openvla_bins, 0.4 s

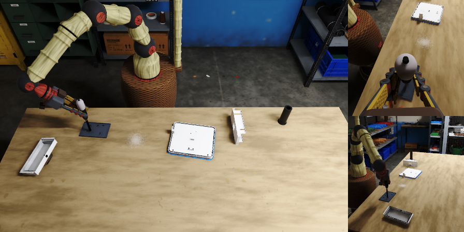R -444 -20 1324, 61 41 67, 23 72 -65, 29. Base. Camera 1893, 0 -66 -75

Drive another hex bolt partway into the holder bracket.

126 132 124 127 139 145 0 128 128 128
